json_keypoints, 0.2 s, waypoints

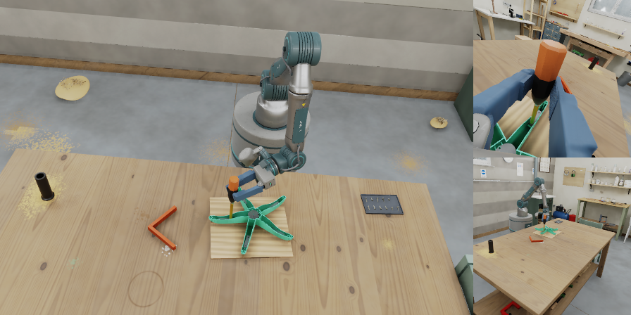R 529 -150 174, 49 -84 -25, -87 -50 -1, 31. Base. Camera 1503 -129 1283, -71 -1 -70, -6 100 6
{"arm": {"points": [470.7, -49.2, 204.2, 551.0, -137.0, 174.6, 506.9, -162.5, 174.3]}, "base": [0.0, 0.0, 0.000]}

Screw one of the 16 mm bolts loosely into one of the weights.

{"arm": {"points": [470.8, -49.3, 201.3, 547.1, -139.5, 171.7, 510.8, -160.4, 171.6]}, "base": [0.0, 0.2, 0.000]}
